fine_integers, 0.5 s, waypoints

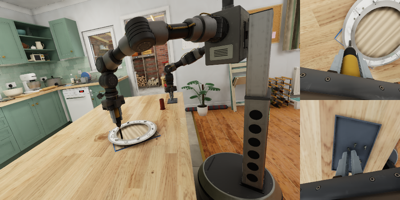R 572 -97 28, -4 3 -100, -61 -80 0, 8. L 437 652 155, -1 -1 -100, 0 -100 1, 30. Base. Camera -186 1061 440, 65 -71 -28, -76 -63 -15
57201,-9687,2779,-29598,9991,734,792,43661,65199,15525,31341,-39,-80,3019,0,0,0

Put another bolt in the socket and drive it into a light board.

57078,-9722,2654,-29607,9986,745,896,43558,65189,15333,31356,-36,-82,133,-4,0,0
